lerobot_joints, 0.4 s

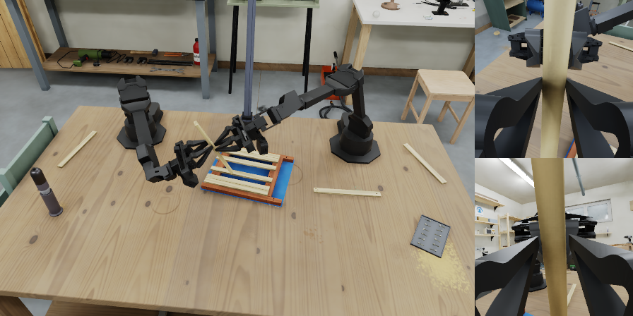R joints 25 37 80 115 97 64, 447 -89 287, -31 85 43, 94 34 -1, 29. L joints 49 24 68 39 31 -44, 437 -61 277, 31 -84 -44, -94 -34 0, 21. Camera 1300 84 1005, -74 -7 -66, -10 100 0
{"right_j1.pos": 24.9, "right_j2.pos": 36.7, "right_j3.pos": 79.7, "right_j4.pos": 115.2, "right_j5.pos": 97.0, "right_j6.pos": 64.4, "right_grip.pos": 43, "left_j1.pos": 48.8, "left_j2.pos": 24.3, "left_j3.pos": 67.8, "left_j4.pos": 38.5, "left_j5.pos": 31.4, "left_j6.pos": -43.6, "left_grip.pos": 31}

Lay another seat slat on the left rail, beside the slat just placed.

{"right_j1.pos": 24.9, "right_j2.pos": 36.8, "right_j3.pos": 79.7, "right_j4.pos": 115.1, "right_j5.pos": 97.0, "right_j6.pos": 64.5, "right_grip.pos": 60, "left_j1.pos": 48.8, "left_j2.pos": 24.3, "left_j3.pos": 67.7, "left_j4.pos": 38.5, "left_j5.pos": 31.4, "left_j6.pos": -43.5, "left_grip.pos": 25}
